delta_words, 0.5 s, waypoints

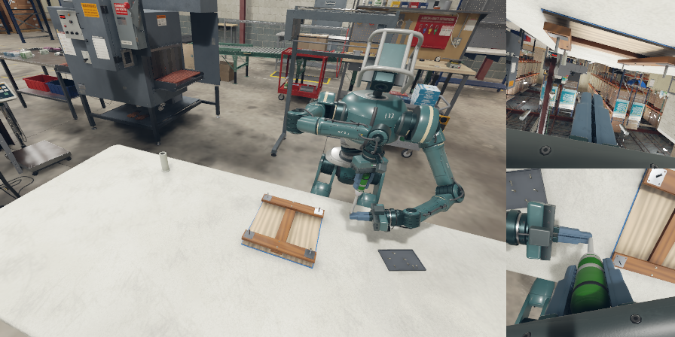R 428 555 724, 0 100 0, -99 0 -17, 31. L 439 715 723, -94 24 25, -26 0 -97, 2. Base. Camera 1595, 2 56 82, 100 -4 0

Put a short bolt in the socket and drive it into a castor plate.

R down 6 away 3 close 31 L right 0 close 1 B500500500
